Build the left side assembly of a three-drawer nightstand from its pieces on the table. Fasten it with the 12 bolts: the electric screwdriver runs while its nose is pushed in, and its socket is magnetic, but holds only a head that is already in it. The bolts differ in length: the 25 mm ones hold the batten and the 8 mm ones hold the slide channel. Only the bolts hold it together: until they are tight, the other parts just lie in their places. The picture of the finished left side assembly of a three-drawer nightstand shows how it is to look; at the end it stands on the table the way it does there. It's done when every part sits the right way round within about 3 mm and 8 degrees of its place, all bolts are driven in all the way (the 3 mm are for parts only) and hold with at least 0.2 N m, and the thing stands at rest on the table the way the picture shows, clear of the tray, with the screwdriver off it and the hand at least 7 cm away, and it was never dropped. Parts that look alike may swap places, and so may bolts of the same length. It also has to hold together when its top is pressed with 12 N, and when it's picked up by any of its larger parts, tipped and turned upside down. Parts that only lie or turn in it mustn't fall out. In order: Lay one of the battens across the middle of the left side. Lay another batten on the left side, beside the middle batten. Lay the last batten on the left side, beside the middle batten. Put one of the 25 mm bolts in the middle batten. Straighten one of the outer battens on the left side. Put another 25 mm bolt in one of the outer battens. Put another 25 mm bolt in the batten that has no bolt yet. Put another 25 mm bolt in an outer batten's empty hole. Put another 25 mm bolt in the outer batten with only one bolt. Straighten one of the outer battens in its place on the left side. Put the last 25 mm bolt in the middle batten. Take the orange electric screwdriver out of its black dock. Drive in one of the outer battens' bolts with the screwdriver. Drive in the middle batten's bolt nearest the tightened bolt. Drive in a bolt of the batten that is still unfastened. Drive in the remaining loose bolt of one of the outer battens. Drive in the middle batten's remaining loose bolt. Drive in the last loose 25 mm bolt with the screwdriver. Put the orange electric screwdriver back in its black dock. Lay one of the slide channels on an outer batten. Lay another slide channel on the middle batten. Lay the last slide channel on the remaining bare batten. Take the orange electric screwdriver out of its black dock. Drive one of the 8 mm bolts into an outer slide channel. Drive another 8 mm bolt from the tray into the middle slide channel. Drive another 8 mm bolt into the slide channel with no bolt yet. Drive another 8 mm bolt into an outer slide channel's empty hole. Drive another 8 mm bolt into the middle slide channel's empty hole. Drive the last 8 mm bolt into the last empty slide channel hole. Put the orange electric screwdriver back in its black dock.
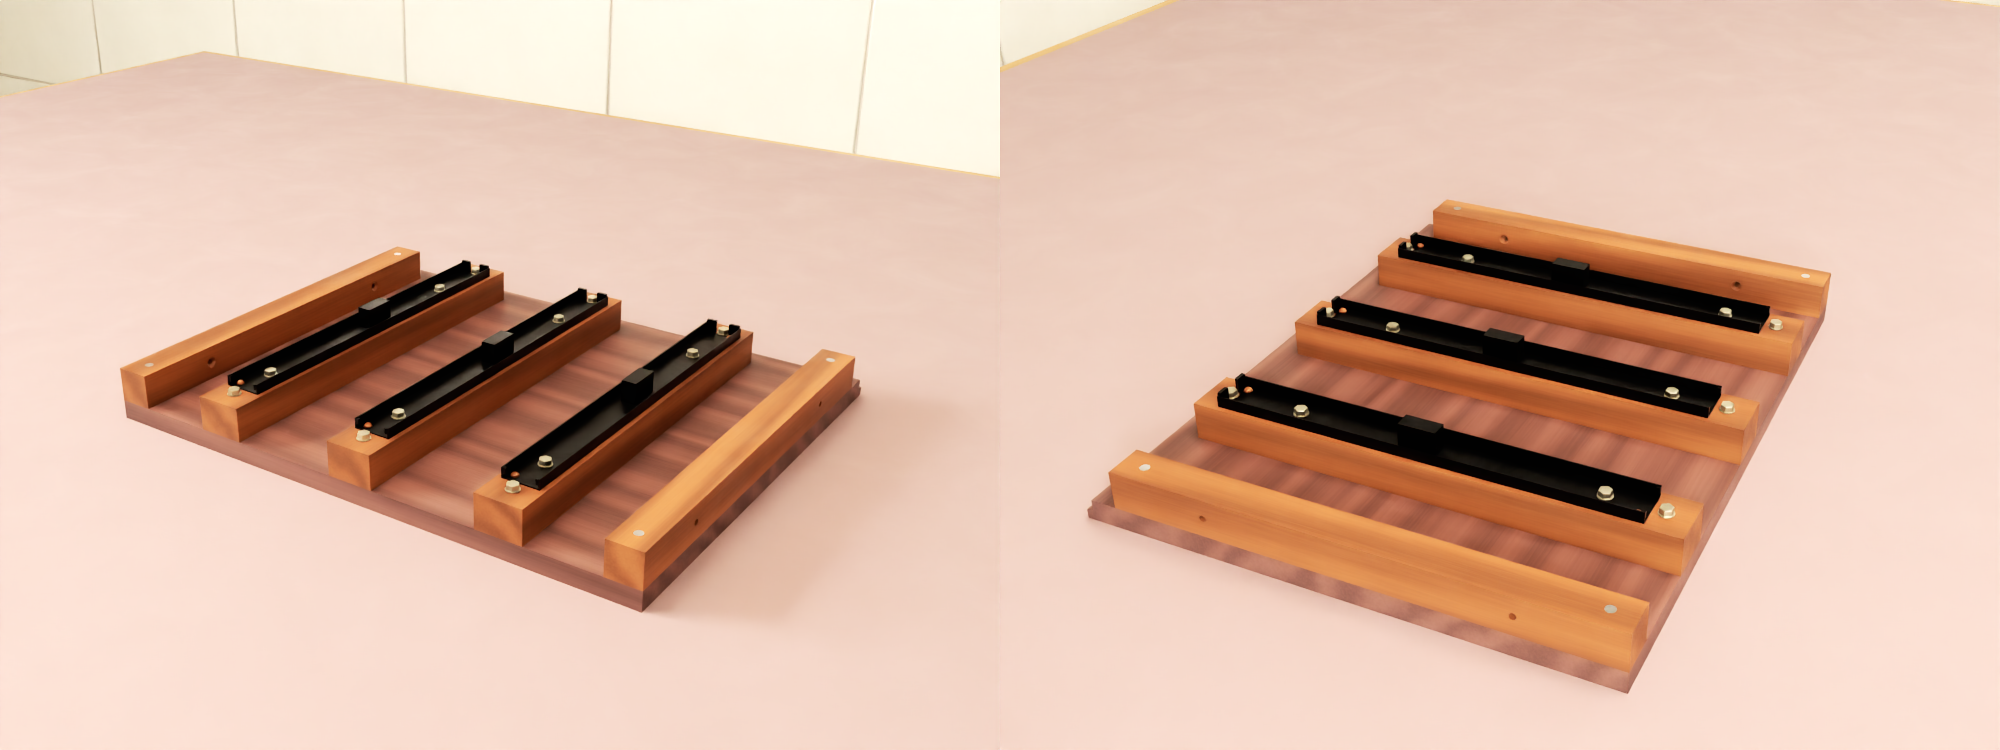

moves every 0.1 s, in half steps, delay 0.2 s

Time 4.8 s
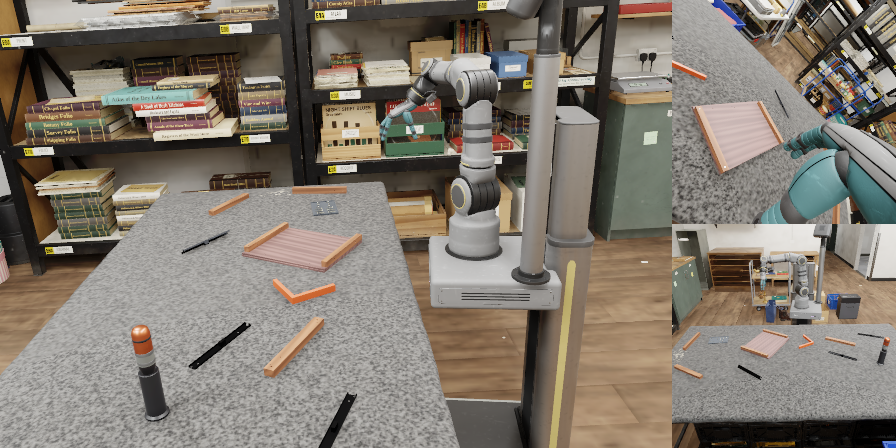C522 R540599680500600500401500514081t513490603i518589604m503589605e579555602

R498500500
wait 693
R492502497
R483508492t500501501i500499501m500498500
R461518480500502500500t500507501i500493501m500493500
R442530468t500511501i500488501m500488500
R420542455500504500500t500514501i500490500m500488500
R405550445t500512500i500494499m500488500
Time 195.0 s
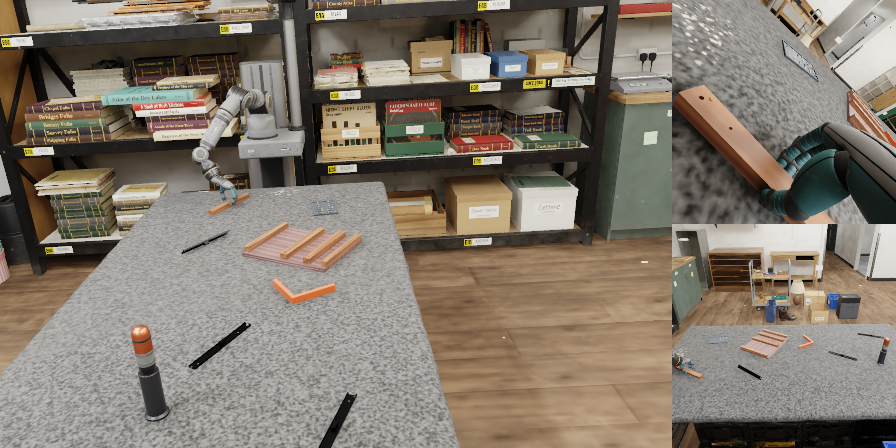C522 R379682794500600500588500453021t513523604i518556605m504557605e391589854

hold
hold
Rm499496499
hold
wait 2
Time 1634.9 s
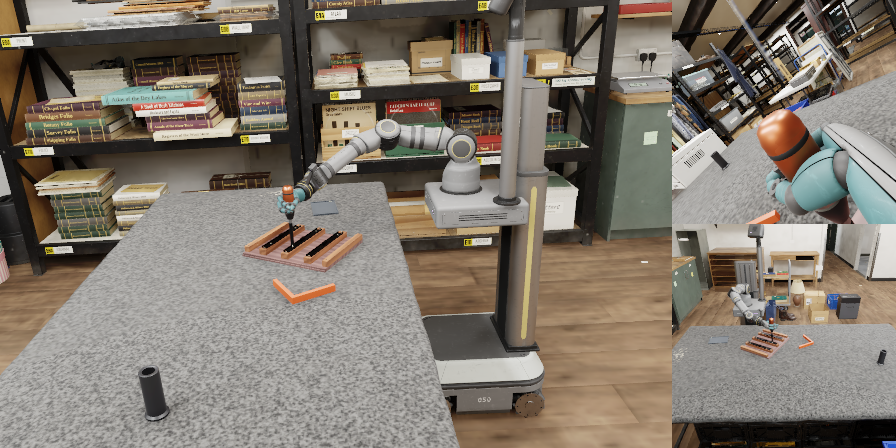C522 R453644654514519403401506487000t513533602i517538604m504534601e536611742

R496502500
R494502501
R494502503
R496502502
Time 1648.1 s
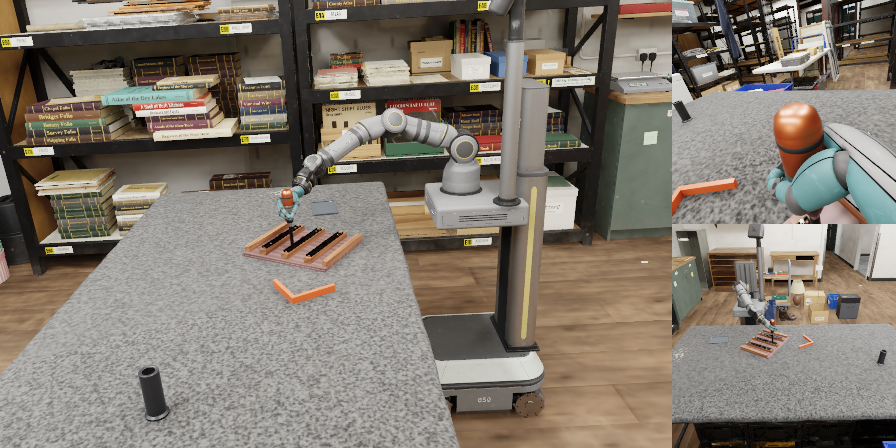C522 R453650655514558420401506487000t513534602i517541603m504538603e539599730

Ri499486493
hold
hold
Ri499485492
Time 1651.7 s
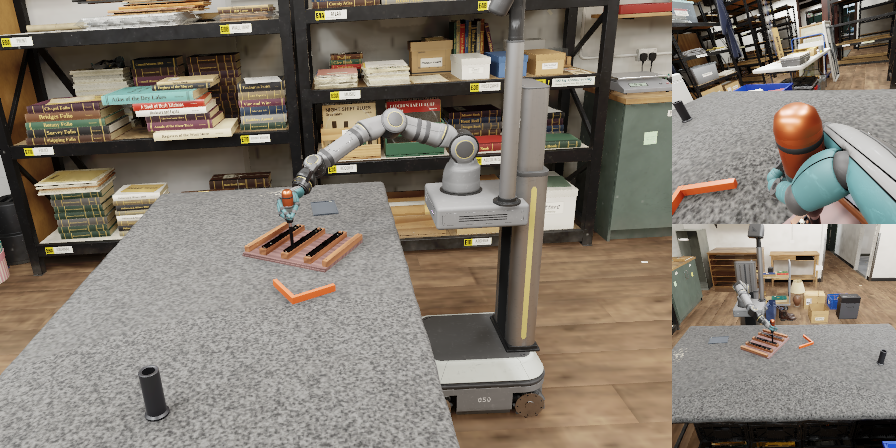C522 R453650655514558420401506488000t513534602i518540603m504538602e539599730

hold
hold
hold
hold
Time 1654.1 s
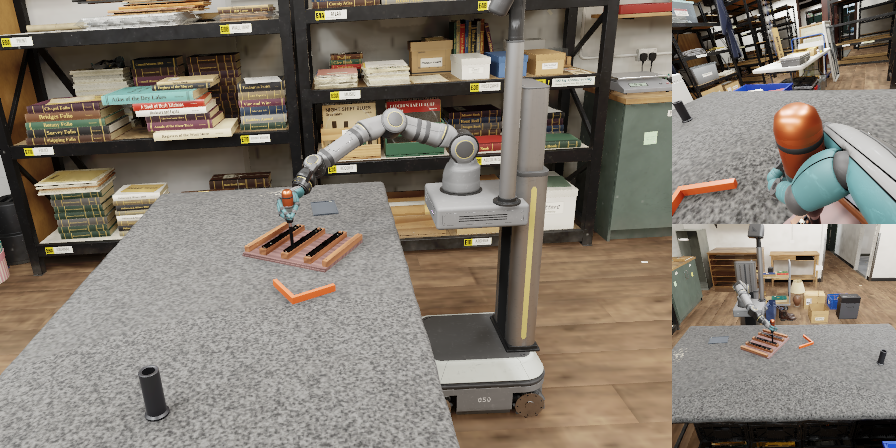C522 R453650655514558420401506488000t513534602i518540603m504538602e539599730

R505460509504500502500t503519492
R510458521508502499500m501497498
R517466542514502496500
R524478568521504491500
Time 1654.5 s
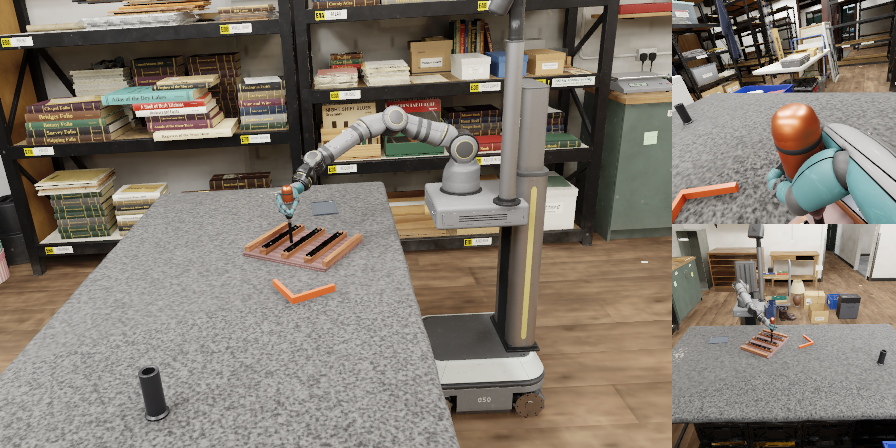C522 R453646655513559420401506488000t512534602i518540603m503538602e540597730

R531494591527506489500m500496497
R535508609532510484500
R536520621534512482500
R539526624536512480500m500497498
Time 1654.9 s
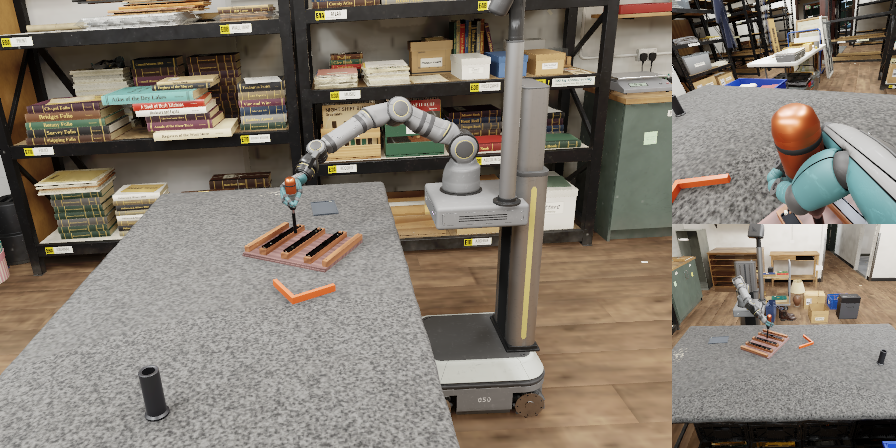C522 R456643663514565426401510490000t512534602i518540603m504538602e544588732

R539528626535512476500
R541528628535514474500t504519491
R541530628533514472500
R541530630533516470500
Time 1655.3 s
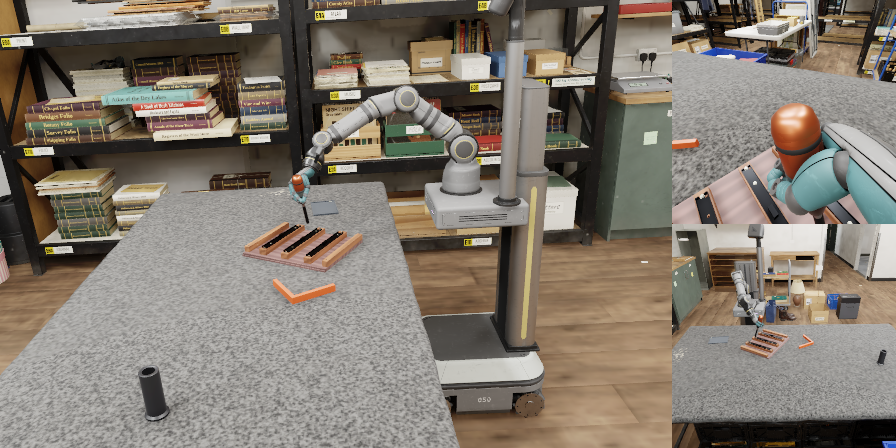C522 R462647682517576437402521499000t512534602i518540603m504537602e551580734

R541528630531516470500
R543526628531518468500
R543526626528518467500
R543528626528520465500
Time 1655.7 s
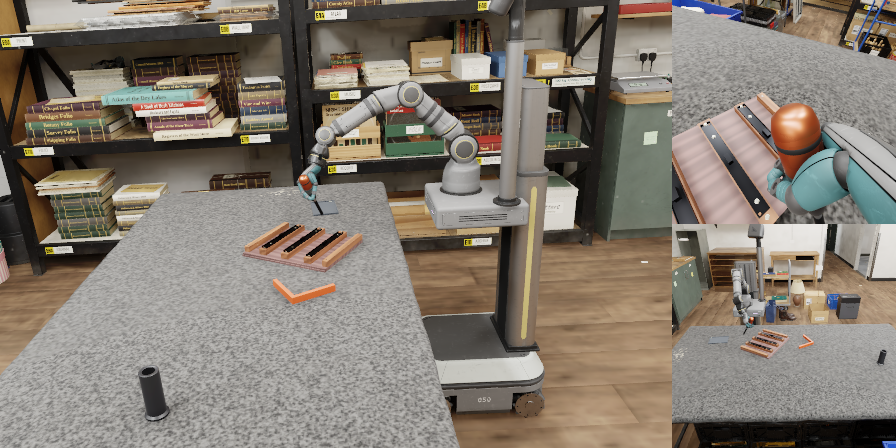C522 R468652702524583449407534512000t513535602i518540603m504537602e554576734

R541530626526520463500m500497499
R539534626526522461500
R538534622522522461500
R533532615520522463500
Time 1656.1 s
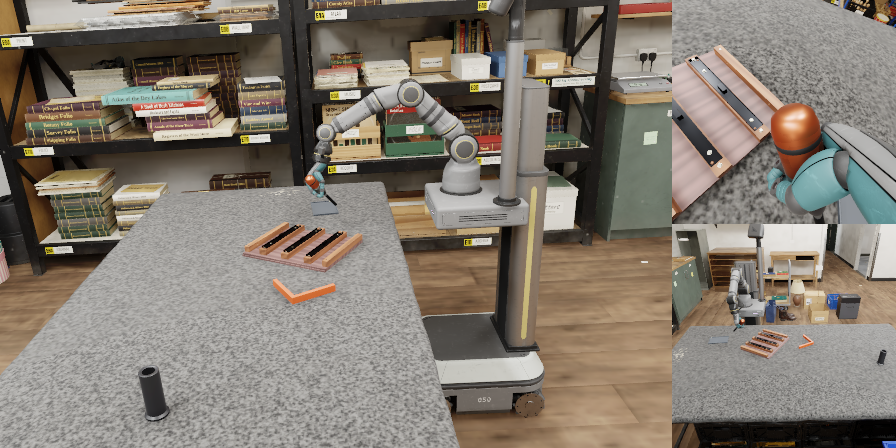C522 R475656722534584458416548527000t513535602i518540603m504538602e555575735

R529526597517518470500
R520518572512514479500
R513512547508508485500
hold
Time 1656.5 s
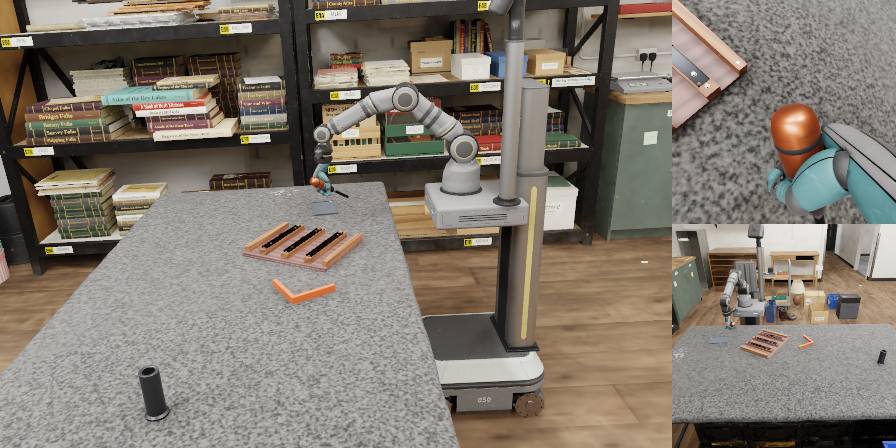C522 R481662740546580462431559542000t513535602i518540603m504538603e551579737

hold
hold
hold
hold
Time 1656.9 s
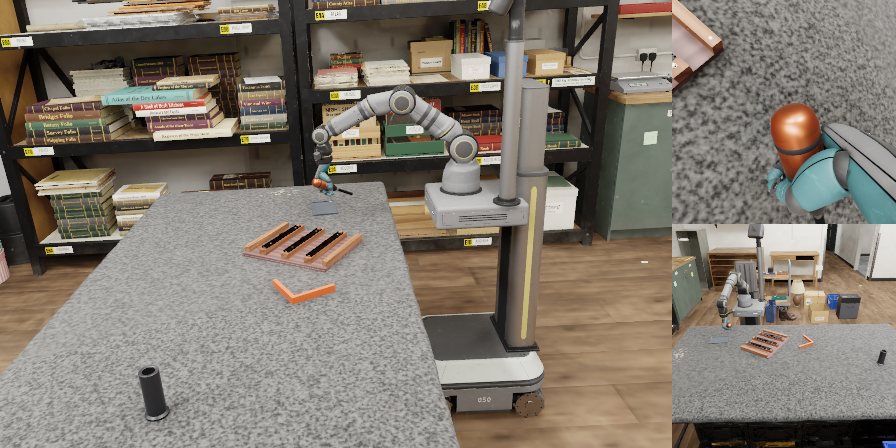C522 R483663746550578463437562546000t513535602i518540603m504538603e549581738

Rt504518492
hold
B505495500
B515486500
Rm500496498 B527475500
B536467500
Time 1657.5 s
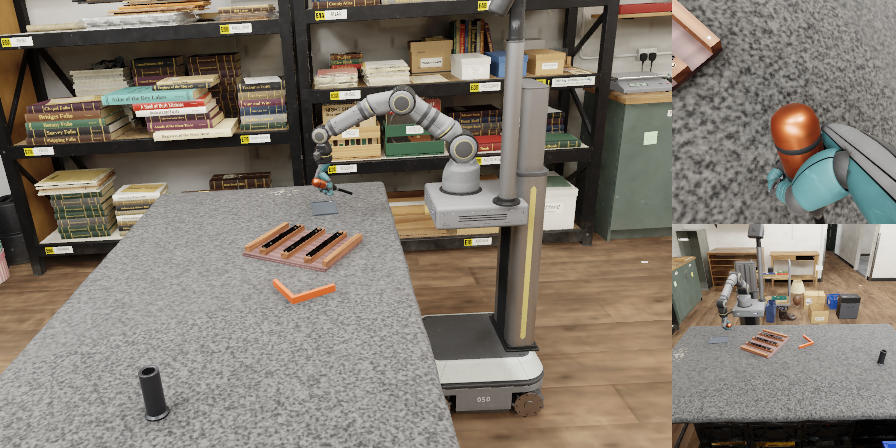C522 R482663747550579463436562546000t513535602i518540603m504538603e549581739

Rm501497498 B540462499
Rm501498499 B539463499
B534468500
Rm500496498 B525477500
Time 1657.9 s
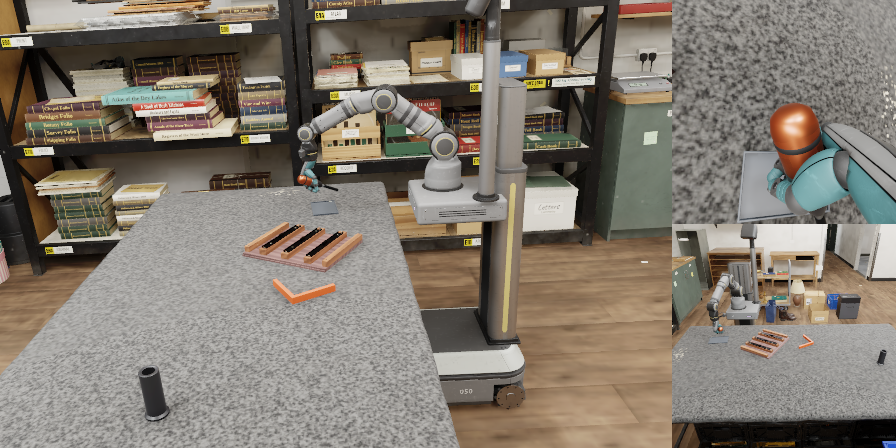C522 R467663762550578463437562546000t513535602i518540603m504538602e535581752

B513488500
Ri498486492m501497498
Rm501498499
hold
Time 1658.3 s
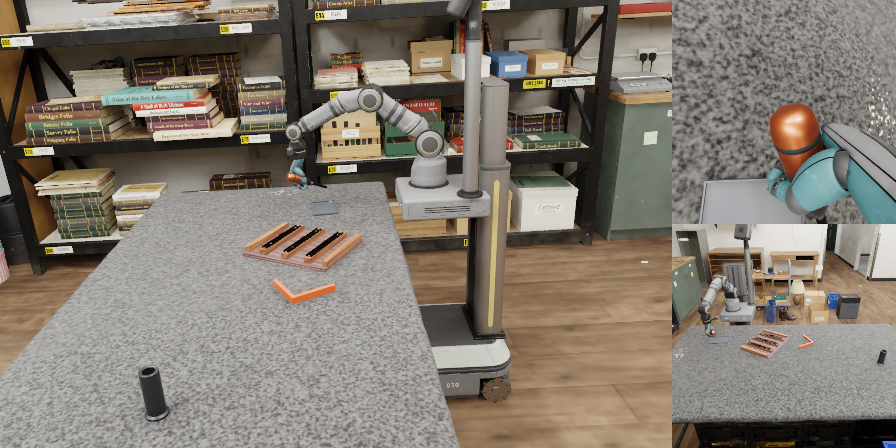C522 R458664770550578463437562546000t512535602i518540603m503537602e525581762

Ri498487493m501496498
hold
Rm500495497
Rm500495497
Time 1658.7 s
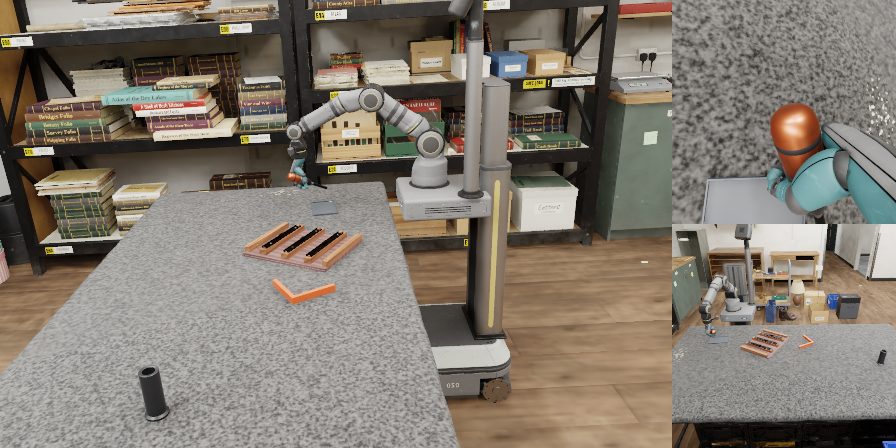C522 R458663770550578463437562546000t513535602i518540603m504538603e525581762

Rm500496497
Ri498486492m501499499
hold
Rm501498499
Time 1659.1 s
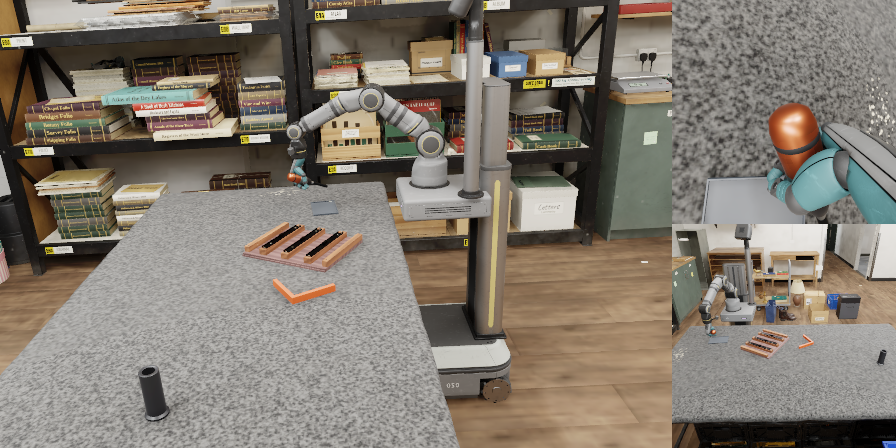C522 R458663770550578463437562546000t513535602i518540603m503537602e525581762

Rm501496498
hold
Rt504519492i498485493m500494497
hold
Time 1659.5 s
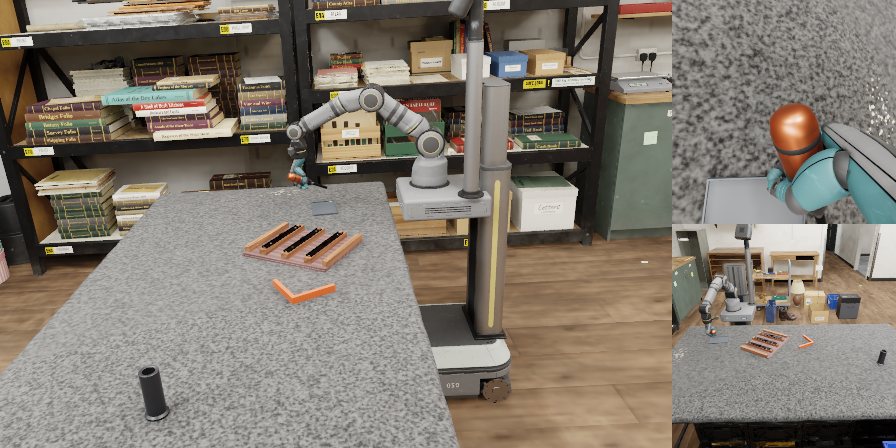C522 R458663770550578463437562546000t513535602i518540603m505537602e525581762

R500504500i498485492
R502514500i498484491m500497498
R502528498
R502538498500502500500t504520491
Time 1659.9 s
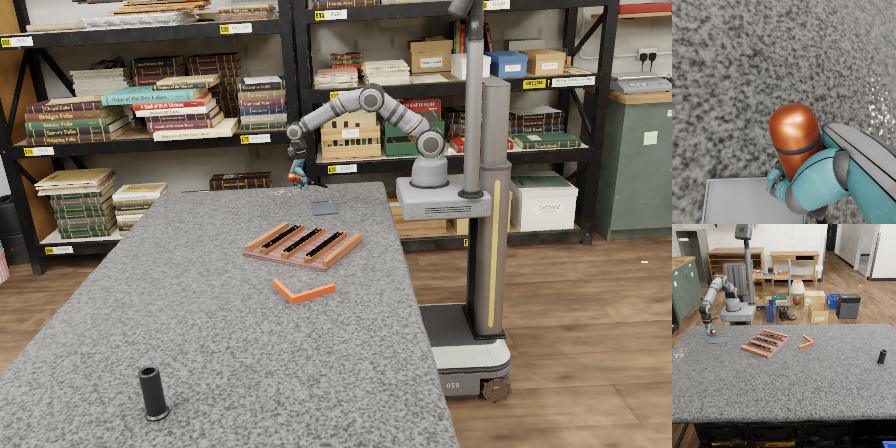C522 R458664770550578463437562546000t513534602i518540603m504536602e525581762

R500540498
R502536498498502500500
R500522498
R502512500
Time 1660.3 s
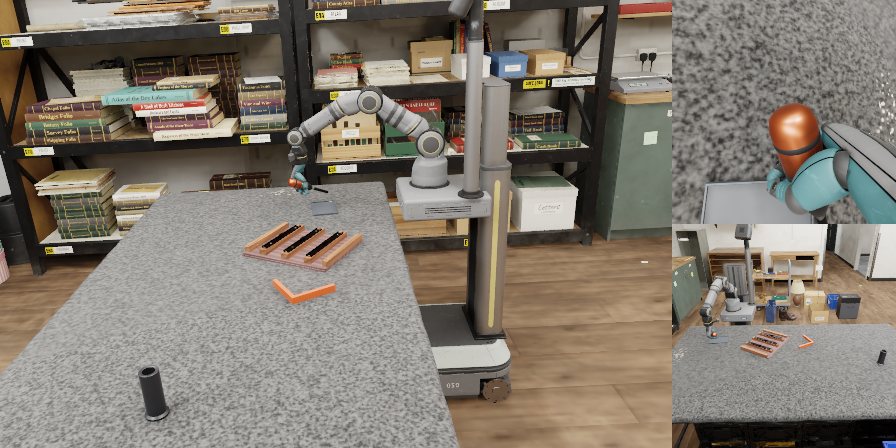C522 R459669769550578463437562547000t513534602i518540603m504536602e524583762

hold
Rm500498499
hold
hold
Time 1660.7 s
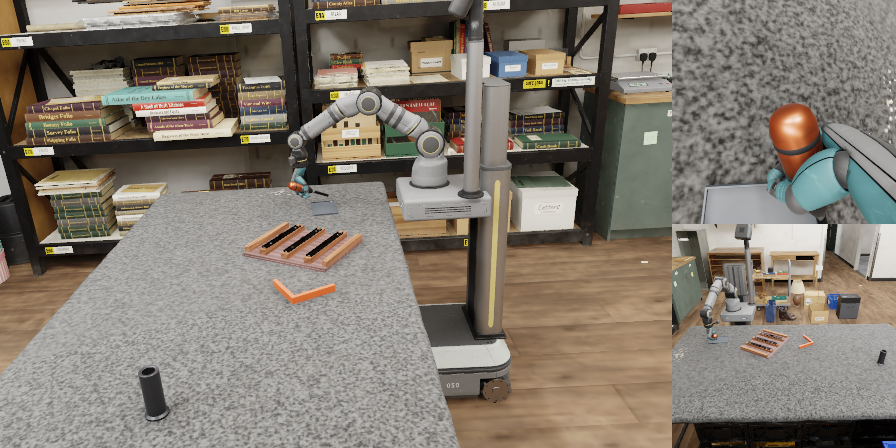C522 R459672769550578462437563546000t513534602i518540603m504536602e523584762

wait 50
Rm501498499
hold
R500500498
R499502494m500496497
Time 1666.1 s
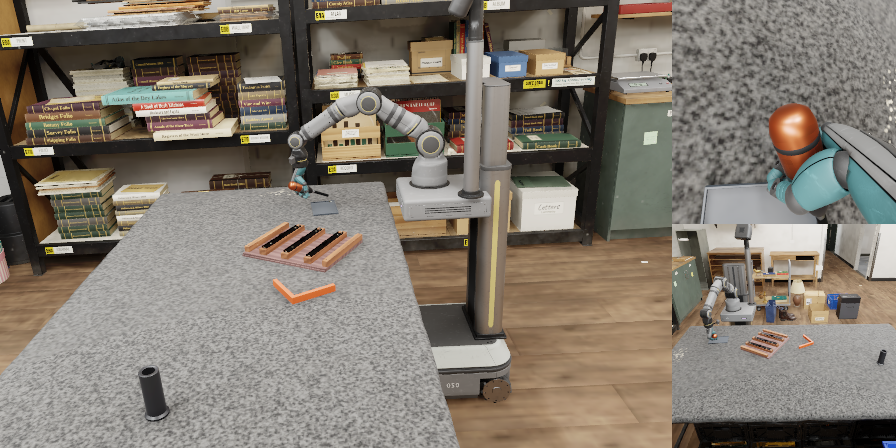C522 R459672769550578462437563546000t513534602i518540603m504537603e523584762

R496506486i498484491
R495512478m499495497
R495516474t503519491i498485491m499497498
R497518474
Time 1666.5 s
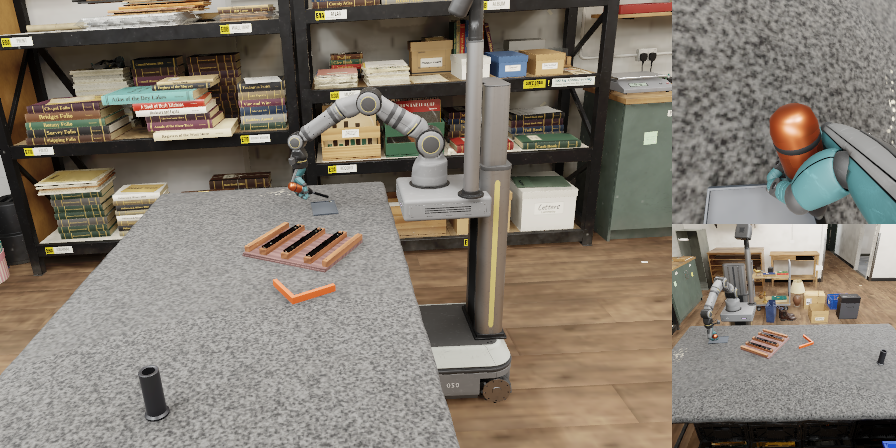C522 R459673767550578462437563546000t513534602i518540603m505536602e523584762

R500518480
R501516488
R501512494m500497498
R502508498
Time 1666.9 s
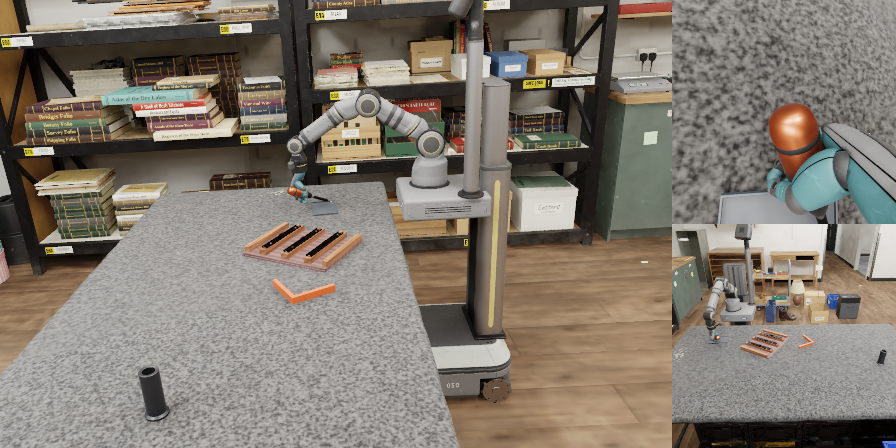C522 R458676764550578462437563546000t513535602i518540603m504536602e522586760

R502504500
Rt502519492i498485492
hold
hold
